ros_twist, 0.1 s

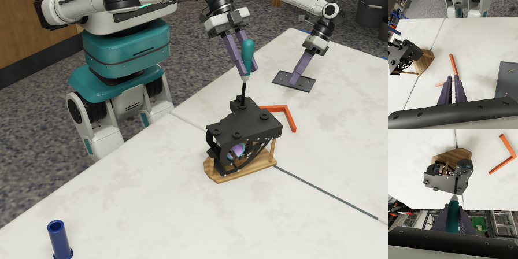R 509 101 292, 70 -6 -71, 9 100 0, 29. L 453 396 106, -3 -59 -81, -67 61 -42, 8. Base. Camera 1258 -737 971, -59 51 -63, 64 77 2

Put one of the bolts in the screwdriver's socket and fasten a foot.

right_twist: {linear: {x: 0.000, y: -0.001, z: -0.003}, angular: {x: 0.00, y: 0.00, z: 0.00}}
right_gripper: {position: 0.000}
left_twist: {linear: {x: -0.035, y: 0.107, z: -0.044}, angular: {x: 0.43, y: -0.21, z: -0.47}}
left_gripper: {position: 0.009}
cmd_vel: {linear: {x: 0.000, y: 0.000}, angular: {z: 0.00}}
